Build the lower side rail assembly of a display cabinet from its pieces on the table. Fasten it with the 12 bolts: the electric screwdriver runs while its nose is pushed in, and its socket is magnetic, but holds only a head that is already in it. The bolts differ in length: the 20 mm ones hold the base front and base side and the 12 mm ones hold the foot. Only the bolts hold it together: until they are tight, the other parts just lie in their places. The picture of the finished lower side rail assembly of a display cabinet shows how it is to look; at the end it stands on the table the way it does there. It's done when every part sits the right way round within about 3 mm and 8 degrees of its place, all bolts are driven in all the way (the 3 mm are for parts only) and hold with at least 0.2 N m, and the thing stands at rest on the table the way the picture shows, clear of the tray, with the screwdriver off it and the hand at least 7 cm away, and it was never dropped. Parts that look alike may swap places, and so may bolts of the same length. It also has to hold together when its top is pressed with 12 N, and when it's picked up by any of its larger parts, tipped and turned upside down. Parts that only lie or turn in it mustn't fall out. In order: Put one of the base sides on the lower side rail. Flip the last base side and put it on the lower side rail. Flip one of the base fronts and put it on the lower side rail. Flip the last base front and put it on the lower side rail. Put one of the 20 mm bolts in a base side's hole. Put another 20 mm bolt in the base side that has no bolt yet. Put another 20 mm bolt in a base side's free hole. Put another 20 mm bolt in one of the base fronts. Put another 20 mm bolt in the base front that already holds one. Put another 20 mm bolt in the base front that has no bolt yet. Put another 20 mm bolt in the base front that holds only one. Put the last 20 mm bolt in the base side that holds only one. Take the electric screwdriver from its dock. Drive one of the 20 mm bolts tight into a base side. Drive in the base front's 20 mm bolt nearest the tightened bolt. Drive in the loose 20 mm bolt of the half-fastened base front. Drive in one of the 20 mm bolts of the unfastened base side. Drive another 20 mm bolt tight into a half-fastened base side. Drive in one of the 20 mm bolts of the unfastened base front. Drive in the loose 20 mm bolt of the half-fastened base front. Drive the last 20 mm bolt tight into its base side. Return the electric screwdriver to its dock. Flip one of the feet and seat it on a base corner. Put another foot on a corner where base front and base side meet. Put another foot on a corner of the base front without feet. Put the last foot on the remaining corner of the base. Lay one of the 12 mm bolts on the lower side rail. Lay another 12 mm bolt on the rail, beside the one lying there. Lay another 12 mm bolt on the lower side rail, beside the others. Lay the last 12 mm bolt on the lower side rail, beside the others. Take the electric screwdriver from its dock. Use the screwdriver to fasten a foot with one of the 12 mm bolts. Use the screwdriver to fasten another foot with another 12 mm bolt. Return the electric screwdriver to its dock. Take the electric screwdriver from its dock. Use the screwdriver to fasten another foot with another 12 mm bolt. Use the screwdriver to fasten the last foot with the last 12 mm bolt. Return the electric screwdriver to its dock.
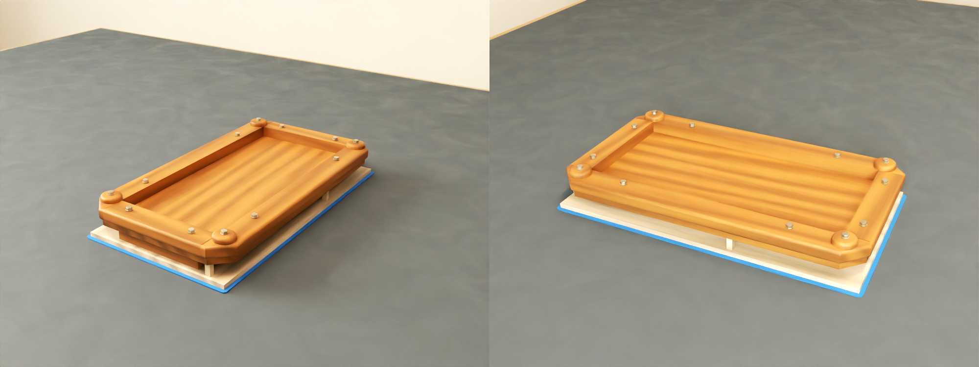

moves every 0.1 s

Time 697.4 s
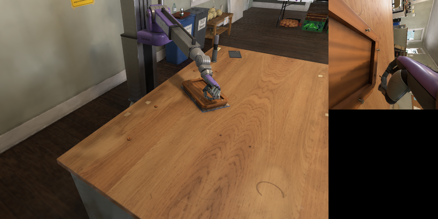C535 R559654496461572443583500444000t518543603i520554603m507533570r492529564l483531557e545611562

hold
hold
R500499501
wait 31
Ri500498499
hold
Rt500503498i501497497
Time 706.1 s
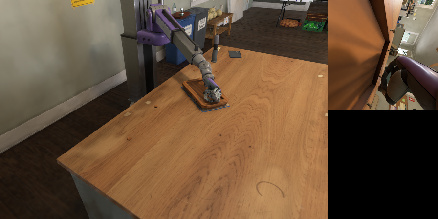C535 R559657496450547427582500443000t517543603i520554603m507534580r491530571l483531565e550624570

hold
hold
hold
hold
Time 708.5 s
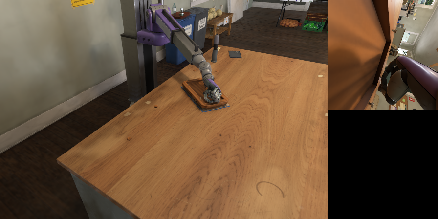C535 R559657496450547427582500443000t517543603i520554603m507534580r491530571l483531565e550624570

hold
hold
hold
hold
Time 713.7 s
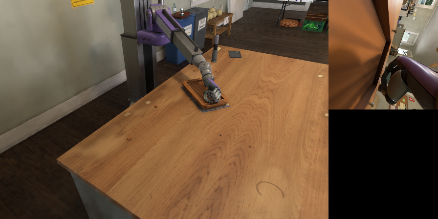C535 R559657496450547427582500443000t517543603i520554603m507534580r491530571l483531565e550624570

hold
hold
hold
hold
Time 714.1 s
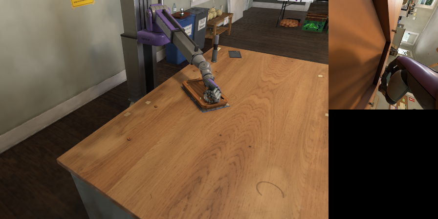C535 R559657496450547427582500443000t517543603i520554603m507534580r491530571l483531565e550624570

hold
hold
hold
hold
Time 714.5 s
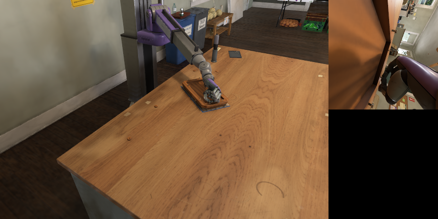C535 R559657496450547427582500443000t517543603i520554603m507534580r491530571l483531565e550624570

hold
hold
hold
hold
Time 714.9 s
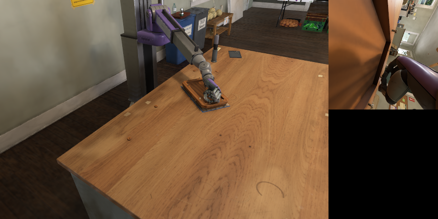C535 R559657496450547427582500443000t517543603i520554603m507534580r491530571l483531565e550624570

hold
hold
hold
hold
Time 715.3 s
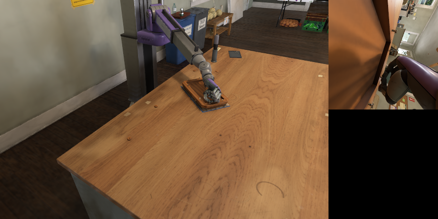C535 R559657496450547427582500443000t517543603i520554603m507534580r491530571l483531565e550624570

hold
hold
hold
hold
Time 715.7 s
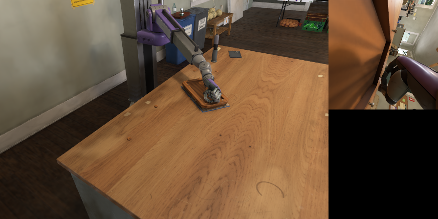C535 R559657496450547427582500443000t517543603i520554603m507534580r491530571l483531565e550624570

hold
hold
hold
hold
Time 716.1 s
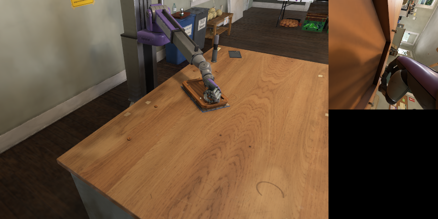C535 R559657496450547427582500443000t517543603i520554603m507534580r491530571l483531565e550624570

hold
hold
hold
hold
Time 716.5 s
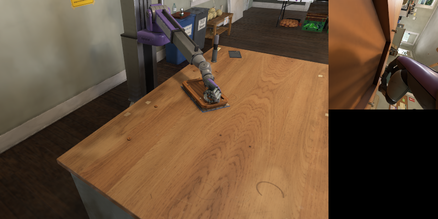C535 R559657496450547427582500443000t517543603i520554603m507534580r491530571l483531565e550624570

hold
hold
hold
hold
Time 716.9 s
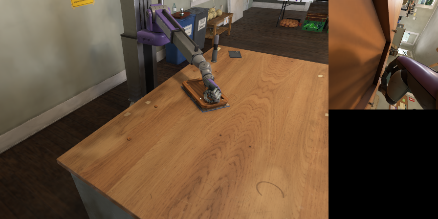C535 R559657496450547427582500443000t517543603i520554603m507534580r491530571l483531565e550624570

hold
hold
hold
hold
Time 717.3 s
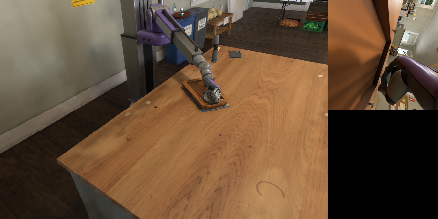C535 R559657496450547427582500443000t517543603i520554603m507534580r491530571l483531565e550624570

hold
hold
hold
hold
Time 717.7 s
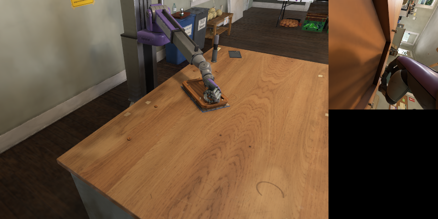C535 R559657496450547427582500443000t517543603i520554603m507534580r491530571l483531565e550624570

hold
hold
hold
hold
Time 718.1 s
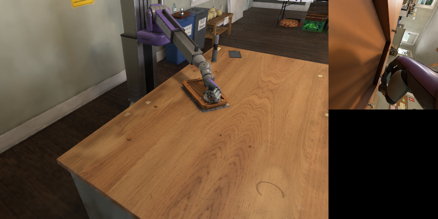C535 R559657496450547427582500443000t517543603i520554603m507534580r491530571l483531565e550624570

hold
hold
hold
hold
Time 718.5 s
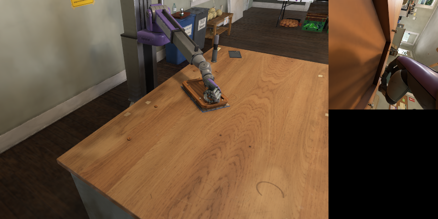C535 R559657496450547427582500443000t517543603i520554603m507534580r491530571l483531565e550624570

hold
hold
hold
hold
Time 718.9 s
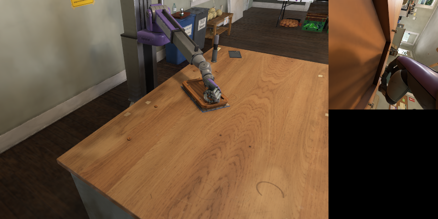C535 R559657496450547427582500443000t517543603i520554603m507534580r491530571l483531565e550624570

hold
hold
hold
hold
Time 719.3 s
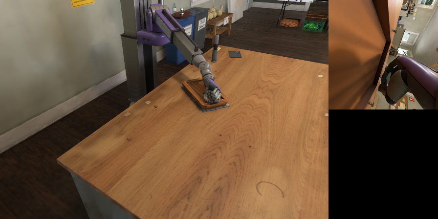C535 R559657496450547427582500443000t517543603i520554603m507534580r491530571l483531565e550624570

hold
hold
R500500501
Rt500499500i500501500
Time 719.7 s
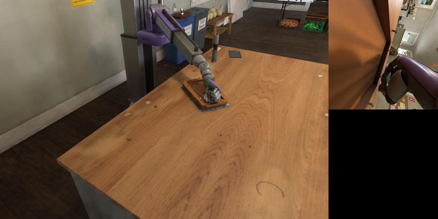C535 R559658497450547427582500443000t517543603i520554603m507534580r491530571l483531565e550624570

hold
Rt500498500
Rt500495500i499505501m500501503r500501503l499501503
Rm499501505r500501505l499501504
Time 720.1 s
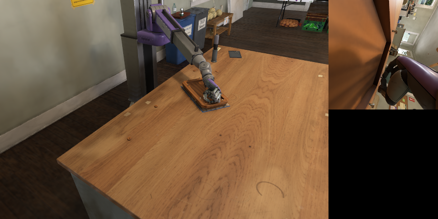C535 R559658497450547427582500443000t517539603i519557603m507535581r491530572l483531566e550624570

Rt500497501m499501506r500501506l499501505
Rt501498501m499501504r500501504
Rt501497501i500503501m500501502
Rm500501501
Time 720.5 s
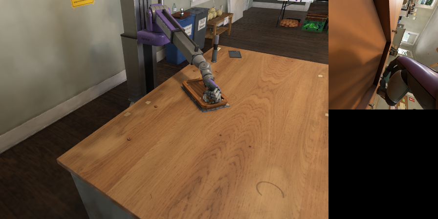C535 R559658497450547427582500443000t518536604i519561604m506536586r491531577l482532570e550624570

R500498501r500500501
Rt500499500
R500498502
R500497502
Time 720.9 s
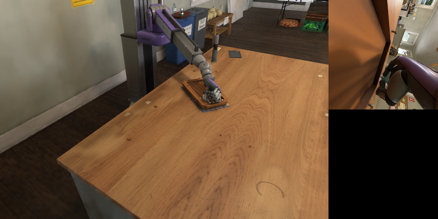C535 R559658497450547427582500443000t518535604i519562605m506536587r491531578l482532570e550624570

R502494504
R504490506t499498500i499501500
R505482507t500494500i499505500
R508476510500499500500t500491501i499508500
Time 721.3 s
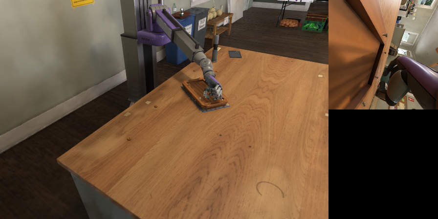C535 R561652499450547427583500444005t518531604i518565605m506536587r491531578l482532570e551621572

R517477522500497498500t500493500i499507501
R525482535501497496500
R529485541504499491500
R532487541507500487500
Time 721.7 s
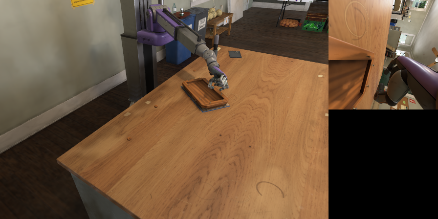C535 R571646513457554428584494446013t518526604i517570606m506536587r491531578l482532570e556613583

R532490541509501486500
R533493541510501485500
R533495542510501485500
R532497541511501485500
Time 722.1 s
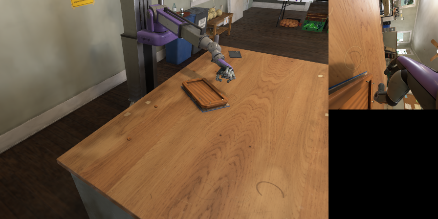C535 R586644530469571436581485443013t518526604i517570606m506536587r491531578l482532570e563606595

R531497540512501486500
R532496541513500486500
R532495541513500486500
R532494541513500486500
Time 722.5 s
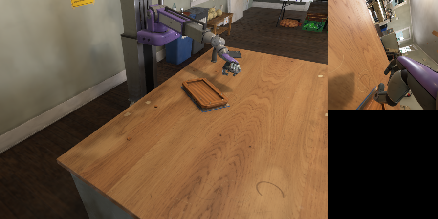C535 R599643547484585450577480440013t518526604i517570606m506536587r491531578l482532570e568601605

R532493540513499487500
R531492539514499487500
R531493539515499487500
R531493539515499487500
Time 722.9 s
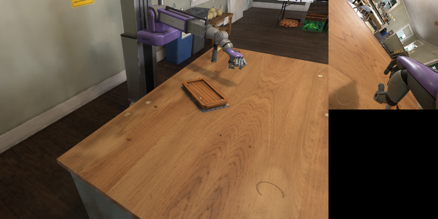C535 R613640564500595468574478436013t518526604i517570606m506536587r491531578l482532570e573596614

R531492540515498488500
R531492540516498488500
R532493540516497488500
R532494539516497489500
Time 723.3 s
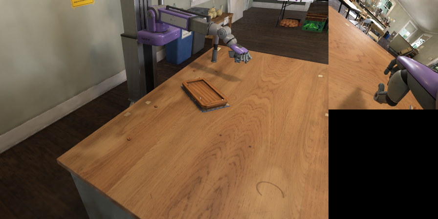C535 R625638580514598486573480434013t518526604i517570606m506536587r491531578l482532570e577593620

R532494538513496491500
R531495537510495493500
R526496531506495496500
R518497522503496498500
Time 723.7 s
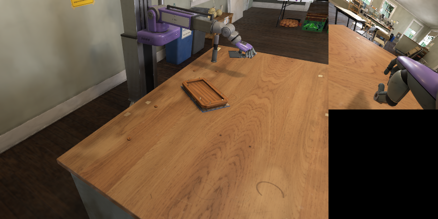C535 R639636596524597501575482436013t518526604i517570606m506536587r491531578l482532570e584592626

R509497511501497499500
hold
R499499500
hold
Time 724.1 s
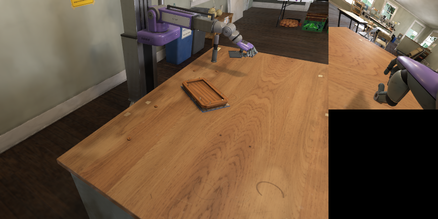C535 R640636598524597502576482438013t518526604i517570606m506536587r491531578l482532570e586591628

hold
B500499500
B500493500
B499484500
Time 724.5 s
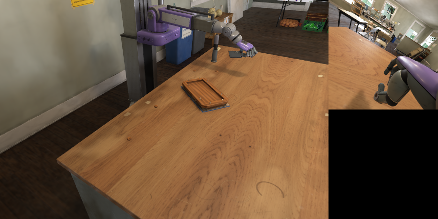C535 R640636597524597502576482438013t518526604i517570606m506536587r491531578l482532570e585592627

B498473500
B497463500
B496453500
B496446500
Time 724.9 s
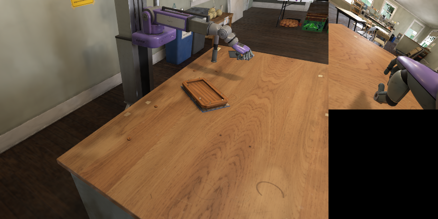C535 R629636584524597502576482438013t518526604i517570606m506536587r491531578l482532570e576592615

B496439500
B495434500
B495431500
B495429500
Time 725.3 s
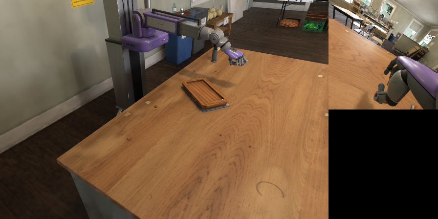C535 R612636562524597502576482438013t518526604i517570606m506536587r491531578l482532570e559592595

B495429500
B495431500
B495434500
B495440500
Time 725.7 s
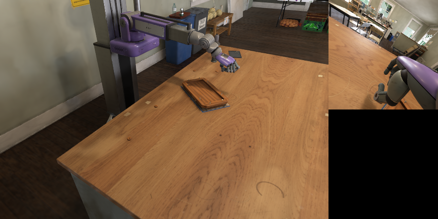C535 R596636543524597502576482438013t518526604i517570606m506536587r491531578l482532570e541592572

R500499501 B496447500
B497456500
B498464500
B498474500
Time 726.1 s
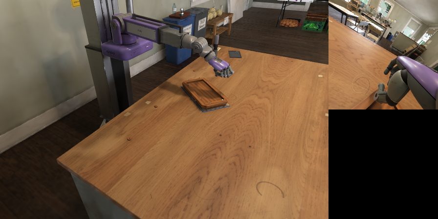C535 R583636526525597502576482438013t518526604i517570606m506536587r491531578l482532570e529592557

B499484500
hold
hold
hold
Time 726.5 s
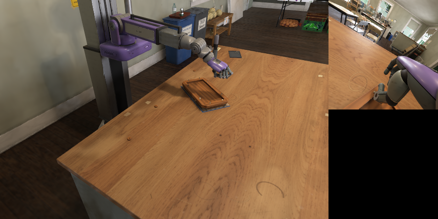C535 R582636525524597502576482438013t518526604i517570606m506536587r491531578l482532570e527592554

hold
hold
hold
hold
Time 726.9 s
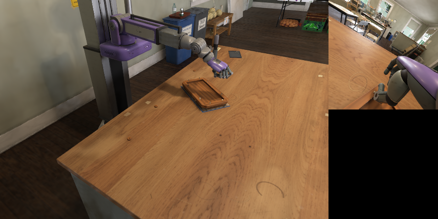C535 R581636525524597502576482438013t518526604i517570606m506536587r491531578l482532570e527592554

hold
hold
hold
hold
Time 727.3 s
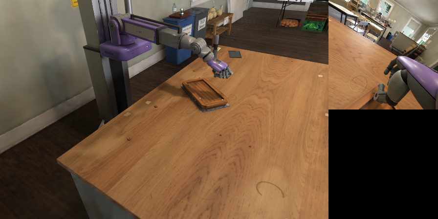C535 R582636525524597502576482438013t518526604i517570606m506536587r491531578l482532570e527592554

hold
hold
R500498505500499500500
R502496516500498499500
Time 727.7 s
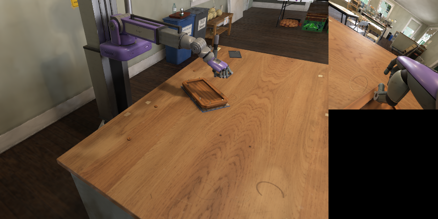C535 R582636526524597502577482438013t518526604i517570606m506536587r491531578l482532570e527591555

R505493529502496498500
R507491540505495497500
R508491546509495495500
R508491549513495494500
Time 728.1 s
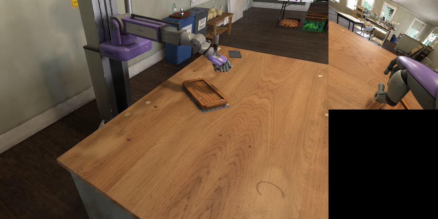C535 R585632543529595512580483442013t518526604i517570606m506536587r491531578l482532570e526590564

R508491548516494493500
R508491548518493492500
R508491547518494492500
R508492548518493493500
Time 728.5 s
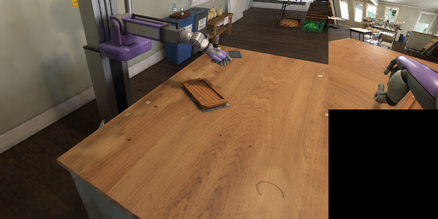C535 R589629561535588533582487445013t518526604i517570606m506536587r491531578l482532570e525590571

R508492548518493493500
R508492548519492494500
R509491549519492494500
R509491549519492494500
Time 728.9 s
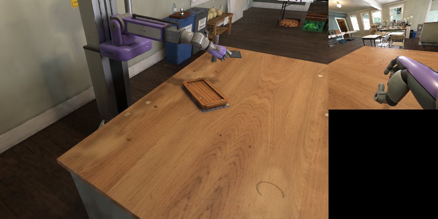C535 R593625585537571560588494452013t518526604i517570606m506536587r491531578l482532570e527592578

R509492548519492494500
R509493547519491494500
R510492548519491494500
R510492547520491495500
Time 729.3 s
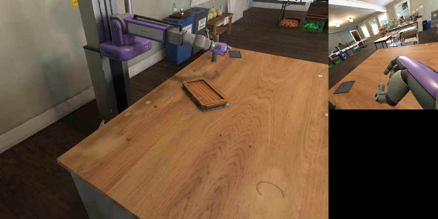C535 R597621605534550580592498462013t518526604i517570606m506536587r491531578l482532570e531597584

R510492549520490495500
R510492549520490495500
R510493549519491496500
R511494548519491496500
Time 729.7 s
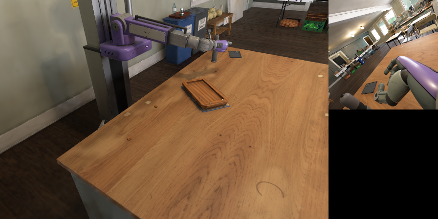C535 R600618623526529592596501473013t518526604i517570606m506536587r491531578l482532570e538603593

R511493549519490496500
R511493549517490496500
R510492548513491497500
R509493543508492498500
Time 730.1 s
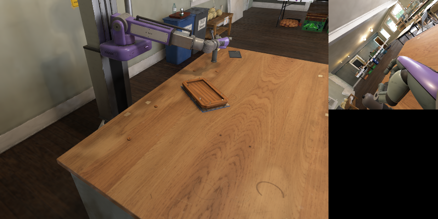C535 R605615646512505599599501488013t518526604i517570606m506536587r491531578l482532570e547610604

R506498532504494499500
R503506517501497499500
R500510507
hold
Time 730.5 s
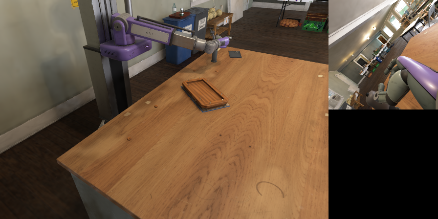C535 R606617653508503600600500492013t518526604i517570606m506536587r491531578l482532570e551613610

hold
hold
hold
hold
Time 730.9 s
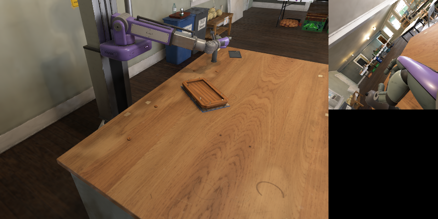C535 R606617653508503600600500492013t518526604i517570606m506536587r491531578l482532570e551614611

hold
Rt507503502i500502500m500501502
Rt530517503i500507502m499509511r499504507l499501503
Rt545535495i504509503m498524522r497517521l496507511
